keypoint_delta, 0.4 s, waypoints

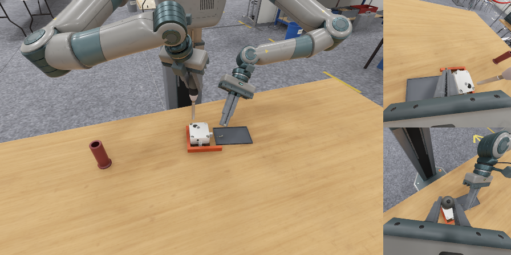R 11 359 590, 22 87 45, 90 0 -44, 32. L 122 494 548, -34 69 -64, -91 -41 4, 3. Base. Camera 589, 0 69 73, 100 0 0

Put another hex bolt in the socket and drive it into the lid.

R563441448510500496492500504 L512529493483418456474406444 B500500500
